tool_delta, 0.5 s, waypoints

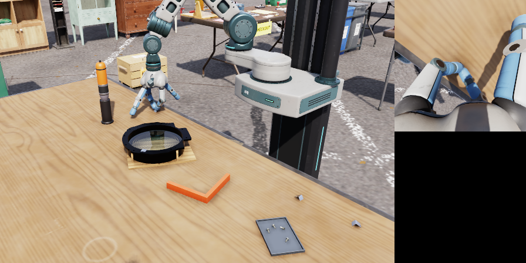R -171 571 1366, 0 100 0, -69 0 72, 0, tips 0 -7 155, 115 0 146, 0 8 155, -118 0 144. Base. Camera 1354, 0 45 89, 100 0 0

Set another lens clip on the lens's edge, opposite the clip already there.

R505492478500500500500t500510494i497500502m500483490r501500501 B500500500
